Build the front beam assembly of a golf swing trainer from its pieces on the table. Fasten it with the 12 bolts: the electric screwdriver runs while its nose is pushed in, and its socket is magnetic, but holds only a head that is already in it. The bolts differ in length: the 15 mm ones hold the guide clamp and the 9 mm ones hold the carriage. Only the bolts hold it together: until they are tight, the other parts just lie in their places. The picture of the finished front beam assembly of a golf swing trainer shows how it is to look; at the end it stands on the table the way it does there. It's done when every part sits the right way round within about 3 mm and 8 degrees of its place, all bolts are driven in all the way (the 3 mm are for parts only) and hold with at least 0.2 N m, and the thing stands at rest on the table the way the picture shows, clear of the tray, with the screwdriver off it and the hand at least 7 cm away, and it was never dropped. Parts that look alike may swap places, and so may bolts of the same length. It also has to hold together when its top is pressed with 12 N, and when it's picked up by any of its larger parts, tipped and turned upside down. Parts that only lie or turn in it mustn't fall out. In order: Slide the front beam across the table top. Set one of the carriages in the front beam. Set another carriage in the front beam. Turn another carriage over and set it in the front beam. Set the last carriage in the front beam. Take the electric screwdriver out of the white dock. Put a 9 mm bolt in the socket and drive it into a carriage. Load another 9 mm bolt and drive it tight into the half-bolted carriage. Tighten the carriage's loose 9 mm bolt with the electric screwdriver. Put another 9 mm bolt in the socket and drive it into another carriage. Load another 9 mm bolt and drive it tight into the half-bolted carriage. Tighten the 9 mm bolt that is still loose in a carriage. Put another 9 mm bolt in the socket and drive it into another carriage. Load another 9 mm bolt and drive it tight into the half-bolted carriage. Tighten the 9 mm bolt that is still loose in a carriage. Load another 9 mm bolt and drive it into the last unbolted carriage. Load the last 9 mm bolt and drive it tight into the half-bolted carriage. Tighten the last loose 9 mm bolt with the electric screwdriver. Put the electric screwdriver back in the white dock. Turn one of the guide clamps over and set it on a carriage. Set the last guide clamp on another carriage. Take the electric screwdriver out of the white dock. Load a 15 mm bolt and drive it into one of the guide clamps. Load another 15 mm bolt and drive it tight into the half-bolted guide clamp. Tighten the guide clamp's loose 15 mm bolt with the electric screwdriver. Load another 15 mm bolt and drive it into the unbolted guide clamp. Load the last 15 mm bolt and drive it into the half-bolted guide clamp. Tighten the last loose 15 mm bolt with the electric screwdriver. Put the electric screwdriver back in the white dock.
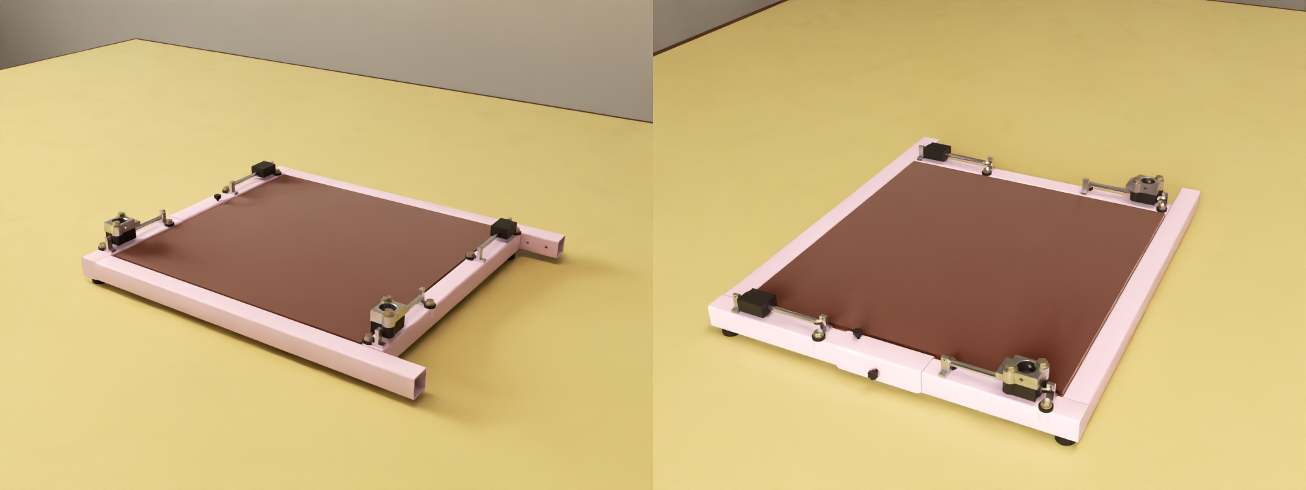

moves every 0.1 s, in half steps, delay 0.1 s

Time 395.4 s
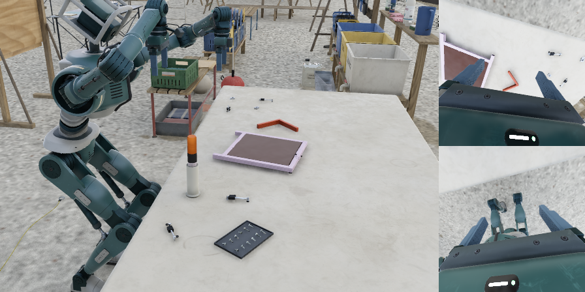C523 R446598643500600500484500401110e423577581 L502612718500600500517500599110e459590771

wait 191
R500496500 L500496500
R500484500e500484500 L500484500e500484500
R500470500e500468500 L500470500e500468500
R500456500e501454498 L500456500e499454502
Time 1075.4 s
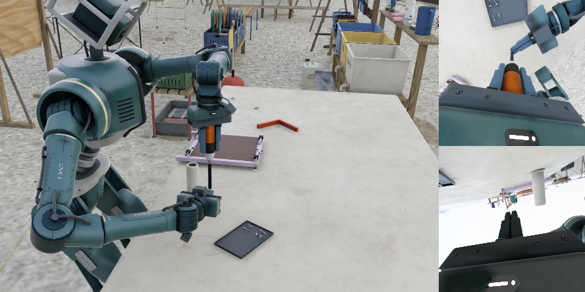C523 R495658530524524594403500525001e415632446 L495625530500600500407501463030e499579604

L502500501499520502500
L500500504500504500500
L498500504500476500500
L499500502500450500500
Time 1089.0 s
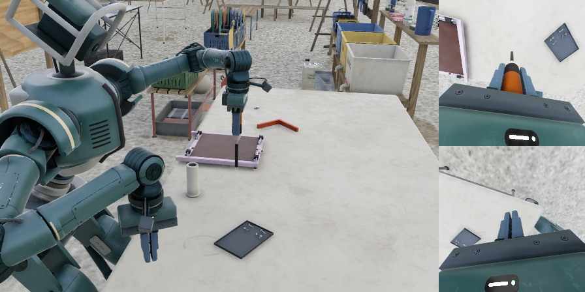C523 R466646440500600500407500463003e410608393 L516625569500600500483500401030e476583634

L471500580
L455500583
L449500586
L449500586
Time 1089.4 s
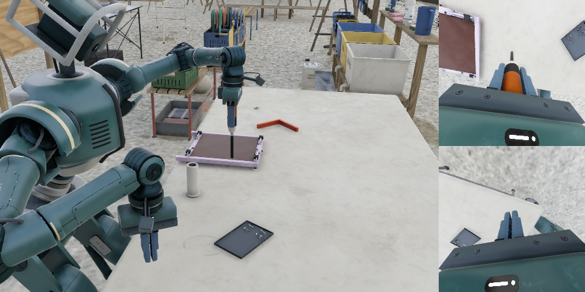C523 R466646440500600500407500463003e410608393 L509626587500600500483500401030e462587647

L450502589
L451506590
L452508588
L452506588
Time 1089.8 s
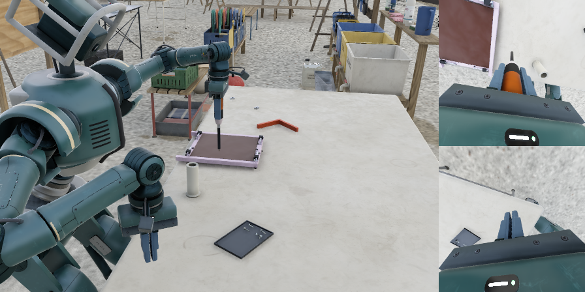C523 R466646440500600500407500463003e410608393 L498627606500600500483500401030e442592656

L451502590502498501500
L448502588
L445504584e409528508
L447506581
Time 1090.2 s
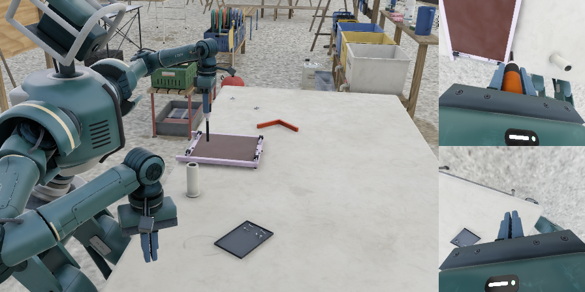C523 R466646440500600500407500463003e410608393 L487628625500600500484500401030e422597660

L451508578499500502500e416504496
Re498494499 L458514568e421482494
L466526559e430472491
Re502508501 L474532543e448476490
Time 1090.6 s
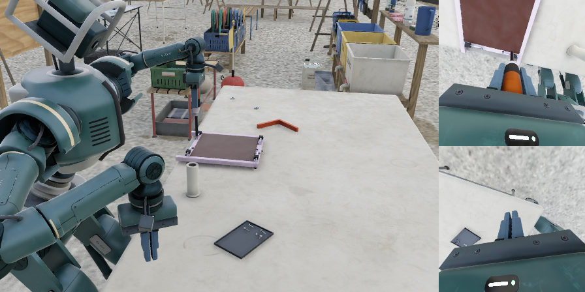C523 R466646440500600500407500463003e410607393 L477631641499600500483500401030e406596658

L485528528
L490522515
L497512505
hold
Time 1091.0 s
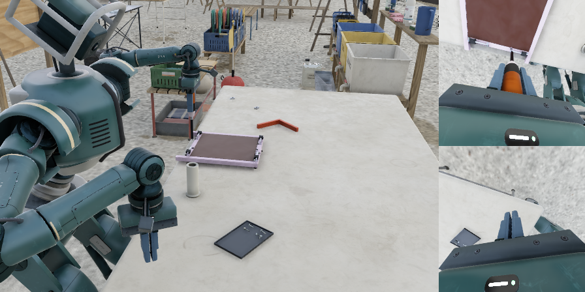C523 R466646440500600500407500463003e410607393 L474637647499600500483500401030e401593657

hold
hold
hold
hold
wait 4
